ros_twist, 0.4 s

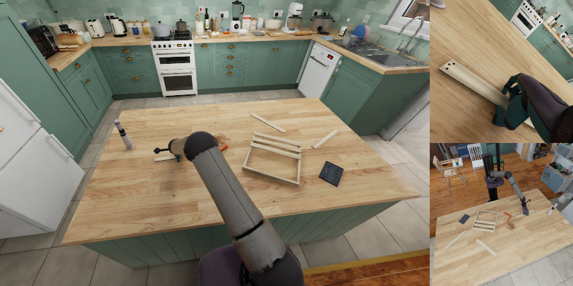R 713 279 -3, 0 0 -100, 100 7 0, 16, tips 17 24 107, 18 67 108, 7 45 63, -10 42 56, -22 42 51. Base. Camera 24 145 790, 70 -9 -71, -13 -99 0

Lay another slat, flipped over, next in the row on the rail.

twist: {linear: {x: 0.001, y: 0.000, z: 0.024}, angular: {x: 0.00, y: 0.00, z: 0.00}}
gripper: {position: 0.001}
thumb: {thumb_x: 0.000, thumb_y: 0.000, thumb_z: 0.000}
index: {index_x: 0.000, index_y: 0.000, index_z: 0.000}
middle: {middle_x: 0.000, middle_y: 0.000, middle_z: 0.000}
ring: {ring_x: 0.000, ring_y: 0.000, ring_z: 0.000}
little: {little_x: 0.000, little_y: 0.000, little_z: 0.000}
cmd_vel: {linear: {x: 0.000, y: 0.000}, angular: {z: 0.000}}
